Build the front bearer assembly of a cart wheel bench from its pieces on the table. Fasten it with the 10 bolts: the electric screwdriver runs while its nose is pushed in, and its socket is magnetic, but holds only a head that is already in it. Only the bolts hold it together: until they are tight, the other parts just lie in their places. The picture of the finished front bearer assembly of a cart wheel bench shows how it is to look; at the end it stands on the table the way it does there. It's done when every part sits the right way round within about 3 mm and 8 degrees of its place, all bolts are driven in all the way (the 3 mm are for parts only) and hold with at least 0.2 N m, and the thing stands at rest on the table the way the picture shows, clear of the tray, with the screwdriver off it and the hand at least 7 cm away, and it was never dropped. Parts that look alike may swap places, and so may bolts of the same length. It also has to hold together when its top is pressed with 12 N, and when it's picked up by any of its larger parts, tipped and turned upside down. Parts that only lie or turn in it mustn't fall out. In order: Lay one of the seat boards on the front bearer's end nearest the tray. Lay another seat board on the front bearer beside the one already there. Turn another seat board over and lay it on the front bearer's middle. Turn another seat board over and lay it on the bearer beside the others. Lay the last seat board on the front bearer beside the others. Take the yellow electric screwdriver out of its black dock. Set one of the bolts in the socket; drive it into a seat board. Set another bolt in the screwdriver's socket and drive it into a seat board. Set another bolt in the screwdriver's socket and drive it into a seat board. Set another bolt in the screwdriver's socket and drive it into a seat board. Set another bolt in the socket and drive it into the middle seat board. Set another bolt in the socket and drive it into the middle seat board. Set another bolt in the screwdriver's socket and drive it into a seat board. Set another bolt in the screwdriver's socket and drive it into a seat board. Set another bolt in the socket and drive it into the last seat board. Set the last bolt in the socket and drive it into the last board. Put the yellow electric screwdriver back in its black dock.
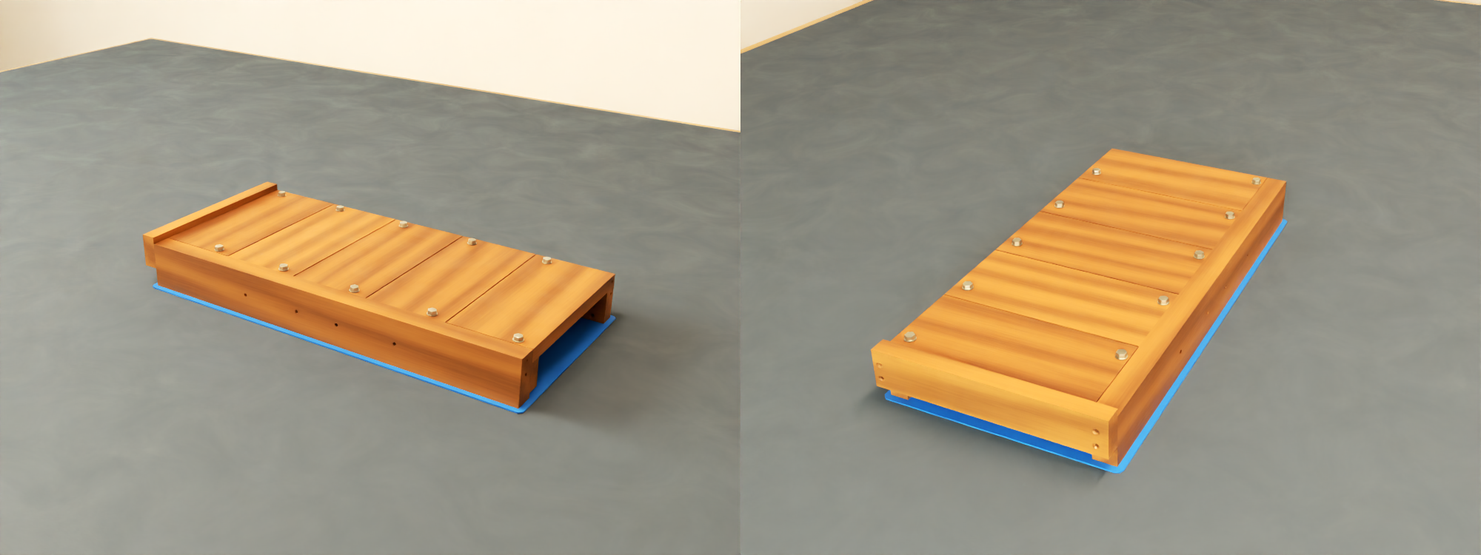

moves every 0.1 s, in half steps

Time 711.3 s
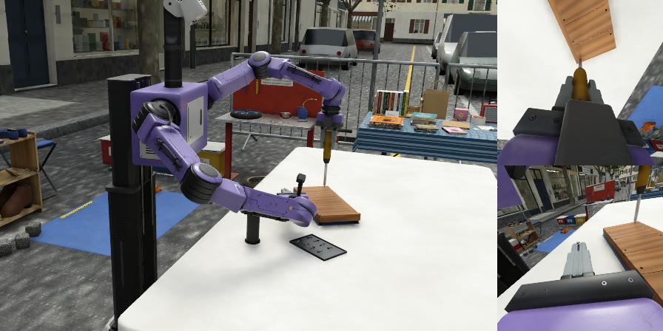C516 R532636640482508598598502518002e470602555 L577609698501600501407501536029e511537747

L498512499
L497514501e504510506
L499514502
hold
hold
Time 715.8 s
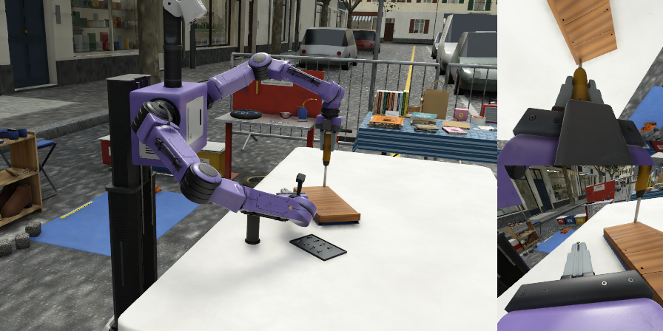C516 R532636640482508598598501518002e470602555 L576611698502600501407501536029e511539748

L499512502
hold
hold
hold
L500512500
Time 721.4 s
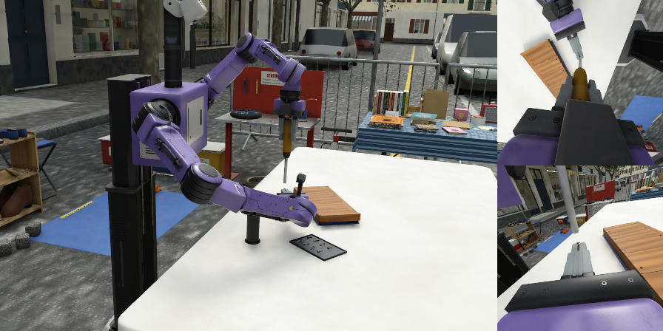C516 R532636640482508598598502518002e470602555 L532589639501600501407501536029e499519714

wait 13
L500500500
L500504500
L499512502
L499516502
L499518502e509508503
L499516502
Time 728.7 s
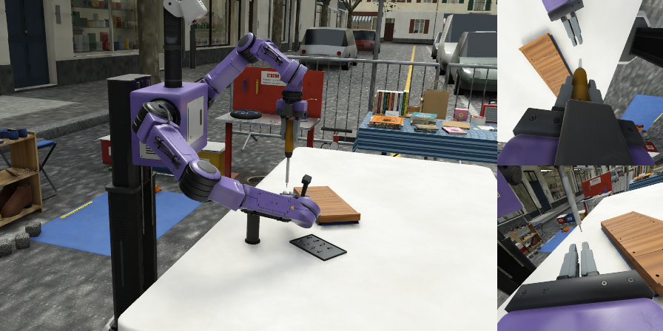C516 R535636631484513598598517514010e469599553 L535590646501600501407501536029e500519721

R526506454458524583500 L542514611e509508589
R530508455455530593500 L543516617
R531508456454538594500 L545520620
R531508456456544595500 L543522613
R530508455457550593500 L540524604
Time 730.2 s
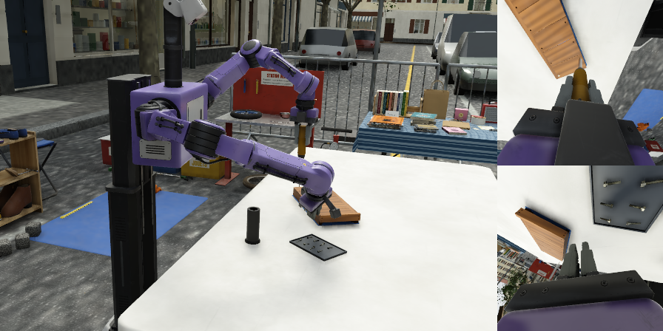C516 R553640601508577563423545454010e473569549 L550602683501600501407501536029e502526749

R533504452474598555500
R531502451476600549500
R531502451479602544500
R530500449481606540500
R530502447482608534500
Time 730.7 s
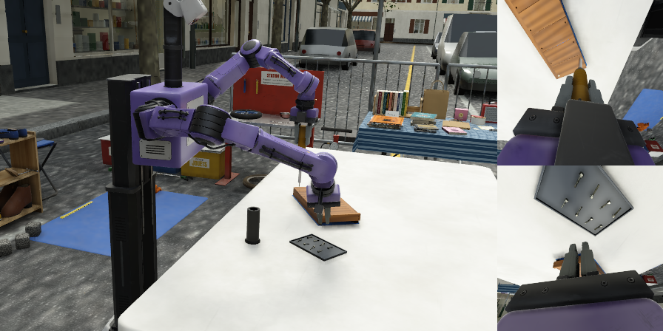C516 R560641591516590540402509519010e476561553 L550602683501600501407501536029e502526749

R530500449482608530500
R528506452484604522500
R524512459486592517500
R519524468490572511500
R511536478494548506500
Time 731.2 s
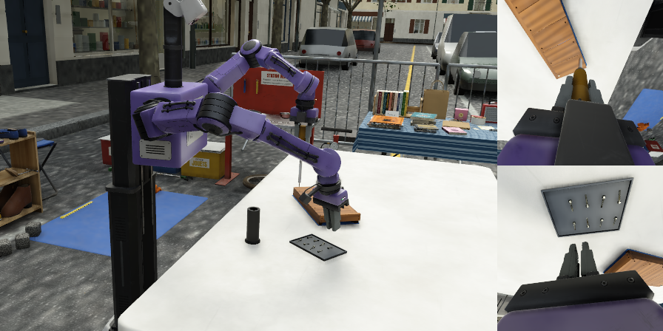C516 R566643581521596516438501578010e480555559 L550602683501600501407501536029e502526749

R506542489497526503500
R501538496
R501524498498504499500
R498514499
hold
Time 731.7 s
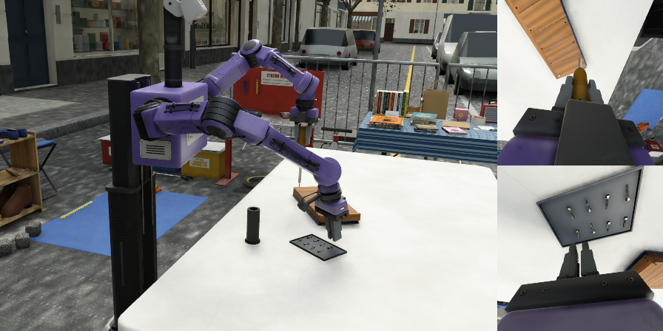C516 R567649579521597511448502585010e482558560 L550602683501600501407501536029e502526749

hold
hold
hold
hold
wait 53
R498504499500498500500 L499500502
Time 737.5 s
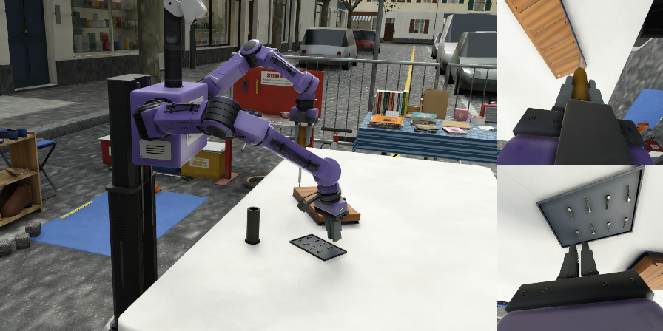C516 R567650579522597511448502585010e482558560 L550602683501600501407501536029e502526749

R498510499500496500500 L501504504
R496518499500494500500 L501510504
R496522499500492500500 L501514504
R496524499500492500500 L501516503
R497522497 L501514503
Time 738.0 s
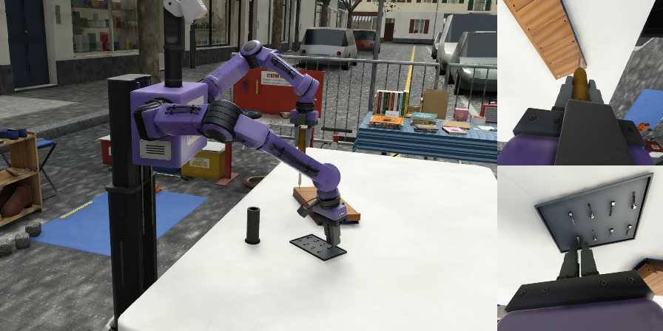C516 R566654579521597512444502582010e483560560 L550605684501600501407501536029e503527749

R498518499500496500500 L499512502
R498512499500498500497 L499508502
R499506502500498500504 L500506500
R498502499 L500504500
L500504500
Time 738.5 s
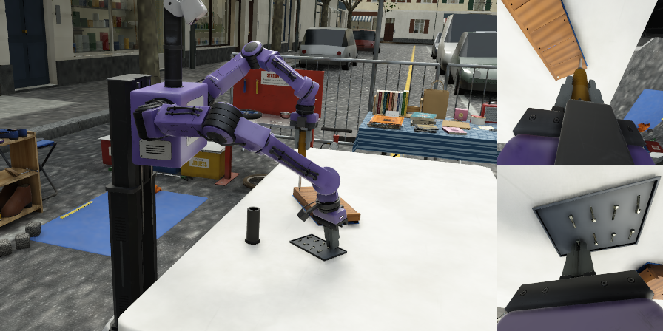C516 R566656579521597513442502582004e483562560 L551607684501600501407501536029e504528749

hold
R497500497
R495500496499502502500
R493500496496502505500
R493502496492500510500
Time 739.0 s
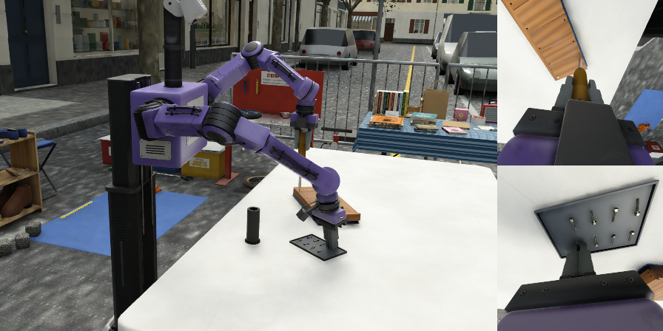C516 R565656578519598511443502582004e483561560 L551607684501600501407501536029e504528749

R495502496488500517500
R497504497484500522500
R498504499484500522500
R499502502488500517500
R499502502492500510500
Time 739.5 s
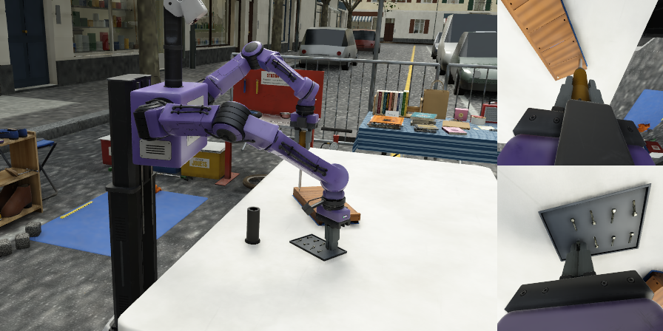C516 R565657578505600502443501582004e489562568 L551607684501600501407501536029e504528749

hold
hold
hold
R500500500500500500495
hold
hold
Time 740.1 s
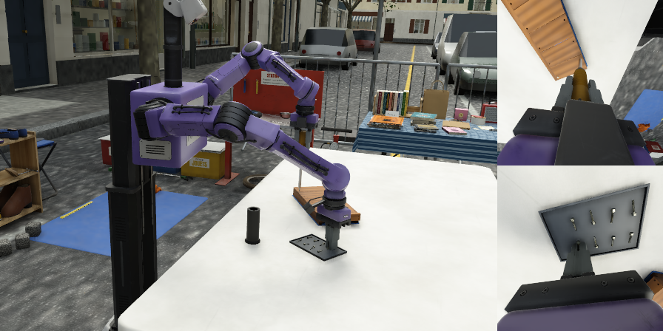C516 R565657578504600501443502582002e490563569 L551607684501600501407501536029e504528749

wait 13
R498498499
R498492499 L500500500
R500482500 L500504500
R499466502 L500506500
R499454504502494501500 L500510500
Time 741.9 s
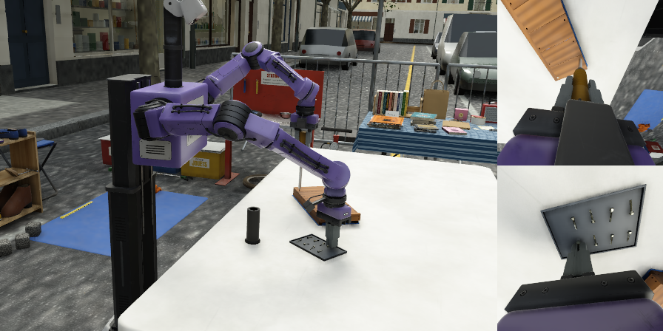C516 R565654578504600501443502582002e489561569 L551608684501600501407501536029e504528749

R495448509506482500500 L500512500
R489452515511466499500 L499514502
R482464530518442497500 L500514500
R478478541525422495500 L500514500
R475488551530408491500 L500512500
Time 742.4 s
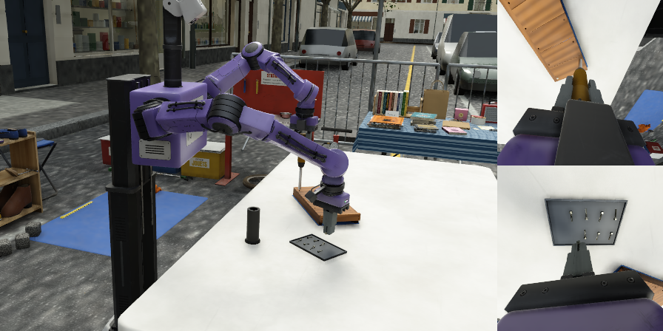C516 R562645583503599511421496561002e486557565 L551610684501600501407501536029e504528749

R474494553534400486500
R474494555538398481500
R473494556540398475500 L500510500
R476494555540400469500
R474494555540402463500
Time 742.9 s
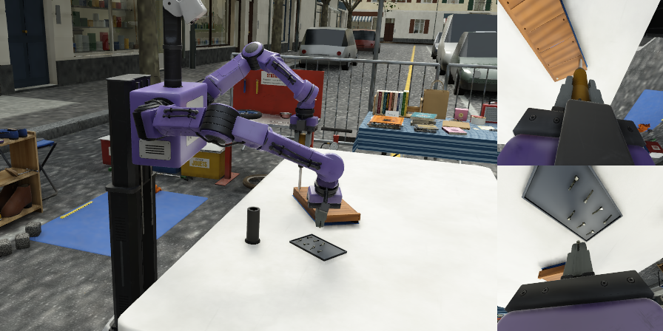C516 R556644594498592538401502490002e482562558 L550610684501600501407501536029e504529749

R474494555541404459500
R473494556541406452500
R473494556542410449500 L499510502
R474492555544414443500 L501510503
R472490554545418439500
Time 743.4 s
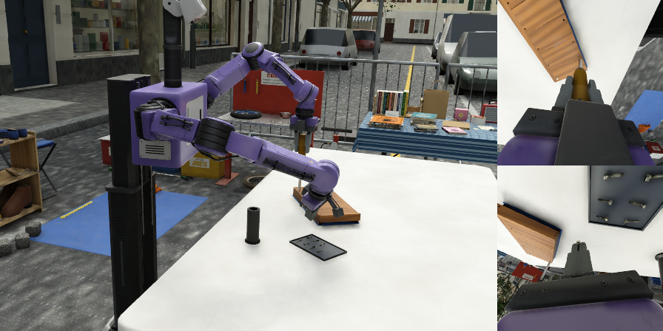C516 R550643606493578562436544437002e478570554 L550610684501600501407501536029e504529749

R474490553547422435500 L502510501
R474488553546426431500
R472488552547430427500 L500510500
R470488551549434421500 L499510502
R472490552550438419500
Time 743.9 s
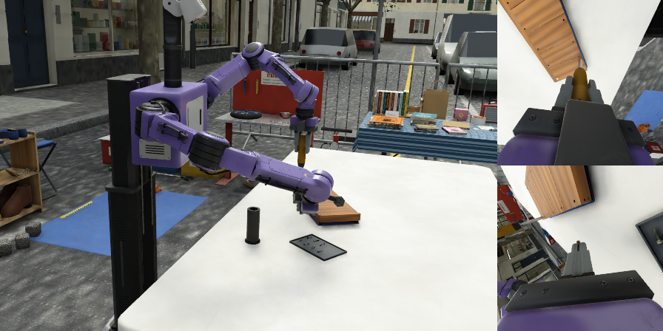C516 R544640618488559580506581442002e475580551 L550610684501600501407501536029e505529749

R472490552549444415500
R474488553550450413500 L501512503
R474488553550456411500
R477488551551460409500
R474490553551466407500
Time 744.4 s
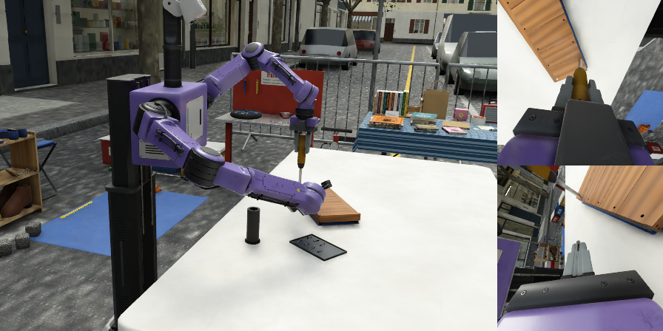C516 R538638629485535592572568486002e472590551 L550611684501600501407501536029e505529749

R473488550551470407500
R474490546550478411500
R478490541545482420500 L499512502
R483494532535488438500
R491496522524494458500
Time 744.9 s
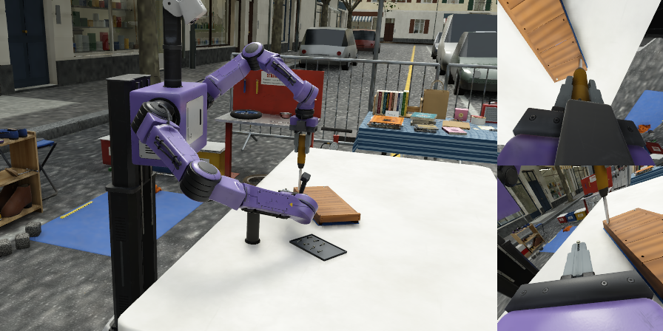C516 R532636639482512598598513516002e470601554 L550611684501600501407501536029e505529749

R496498511512498477500
R499500504506500489500 L502512501
hold
hold
hold
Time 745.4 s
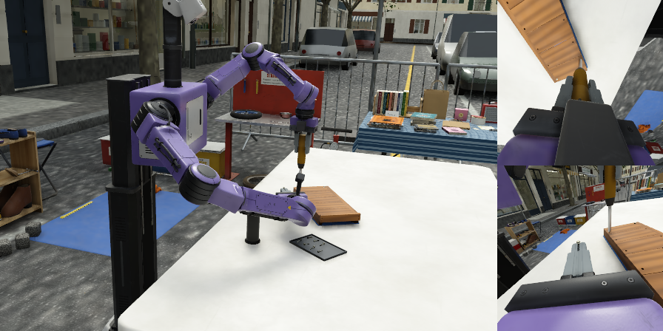C516 R532636640483508598598501517002e469603555 L551611684501600501407501536029e505529749

hold
hold
R502500501
hold
L499512502
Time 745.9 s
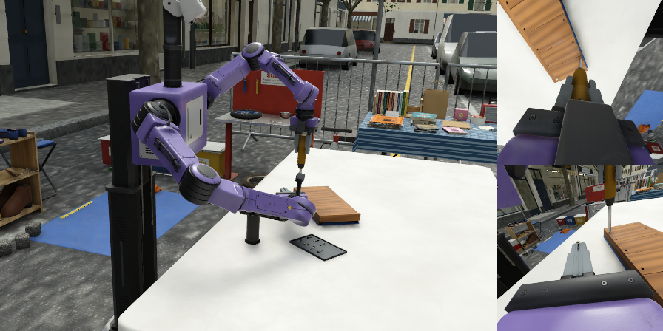C516 R532636640483508598598501517002e469603555 L551611684501600501407501536029e505529749

hold
L500512500
hold
hold
L499512502
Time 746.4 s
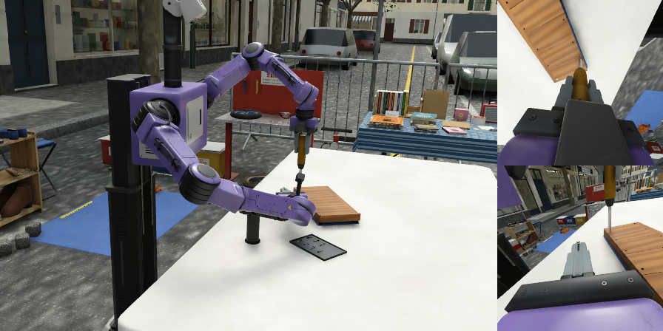C516 R532636640483508598598501517002e469603555 L550611684501600501407501536029e505529748

hold
hold
hold
L502512501
L500512500
